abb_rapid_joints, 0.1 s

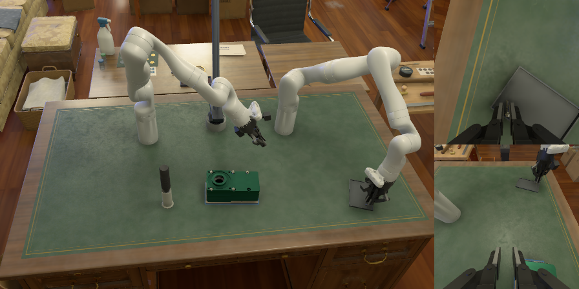R joints 8 34 -56 105 16 26 26, 348 135 225, 1 57 -82, 100 -1 0, 19. L joints -44 53 -26 81 17 52 92, 551 567 45, 3 -13 -99, -97 -25 0, 9. Camera 1457 -208 1349, -70 10 -71, 12 99 2
T_ROB_R: MoveAbsJ [8.1,34.0,-55.5,104.7,15.7,25.8,26.2], vmax, fine, tool0;
T_ROB_R: g_MoveTo 19.4;
T_ROB_L: MoveAbsJ [-44.1,53.0,-26.1,81.0,16.6,52.3,92.1], vmax, fine, tool0;
T_ROB_L: g_MoveTo 9.5;

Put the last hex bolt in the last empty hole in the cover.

T_ROB_L: MoveAbsJ [-43.6,53.6,-25.8,81.6,16.9,50.9,91.6], vmax, fine, tool0;
T_ROB_L: g_MoveTo 9.7;
